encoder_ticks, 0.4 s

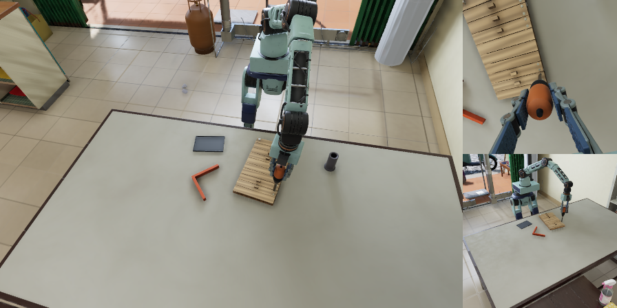R joints -21 57 -17 65 10 62 16, 645 112 171, -2 -9 -100, 16 98 -10, 37. Torso joints 409. Base. Camera 1201 131 1025, -57 -20 -80, -23 97 -8
1804,2693,1858,2788,2159,2753,2234,37,409,0,0,2048

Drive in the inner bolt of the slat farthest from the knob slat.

1863,2662,1894,2831,2199,2713,2166,27,409,0,0,2048
